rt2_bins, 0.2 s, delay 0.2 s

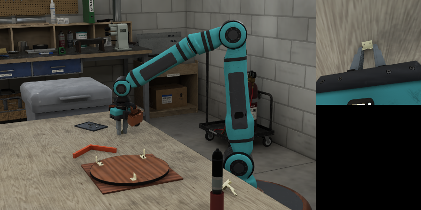R 520 -295 15, 3 -9 -100, -97 -26 0, 24. Camera 1221 1724 644, -39 -89 -23, -91 41 -2

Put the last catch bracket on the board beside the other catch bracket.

0 128 128 128 128 128 128 203
